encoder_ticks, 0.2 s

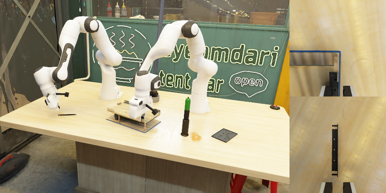R joints -27 25 4 128 17 43 -153, 519 -522 58, -15 30 -94, 90 44 0, 16. L joints 47 25 -14 126 12 30 96, 531 69 87, -1 0 -100, 96 -28 -1, 16. Camera 1814 462 717, -90 -27 -34, -29 96 3
1746,2336,2095,3503,2236,2541,311,16,2581,2335,1885,3480,2190,2393,3146,16

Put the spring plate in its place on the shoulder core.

1746,2350,2099,3509,2241,2521,307,16,2587,2314,1877,3483,2180,2410,3153,16
